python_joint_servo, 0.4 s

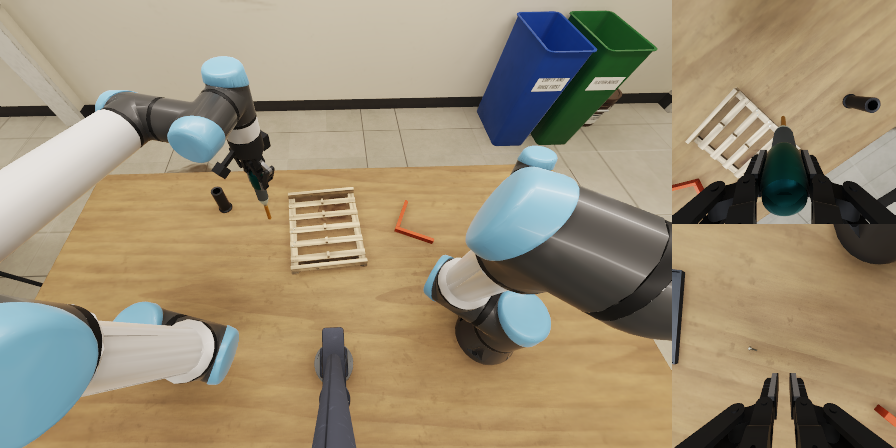R joints -38 -15 143 121 98 -52, 335 -509 85, -19 -4 -98, -25 97 1, 12. L joints 16 -11 110 98 91 -24, 416 185 280, 0 2 -100, 64 77 1, 37. Camera -91 -2 850, 53 -2 -85, -3 -100 0
right.servo_j([-0.665, -0.254, 2.492, 2.118, 1.715, -0.908])
right.gripper.move(0.012)
left.servo_j([0.274, -0.192, 1.916, 1.719, 1.591, -0.418])
left.gripper.move(0.037)

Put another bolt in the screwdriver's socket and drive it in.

right.servo_j([-0.838, -0.364, 2.580, 2.220, 1.622, -1.703])
left.servo_j([0.275, -0.192, 1.913, 1.716, 1.592, -0.418])
left.gripper.move(0.027)
